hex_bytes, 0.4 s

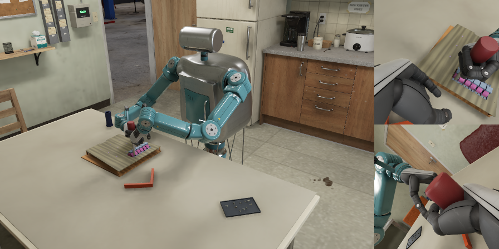R -238 719 1432, 94 1 -34, -34 8 -94, 0, tips 34 65 102, 20 39 67, 6 38 65. L -224 721 1358, 28 68 68, 85 -50 15, 14, tips 15 -26 124, 15 -68 125, 7 -44 74. Base. Camera 899, -1 43 90, 100 3 0

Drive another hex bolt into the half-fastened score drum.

7D58057FF800800800FFF800800800800800800800800800800800800800800800D9F800800800800800800800800800800800800
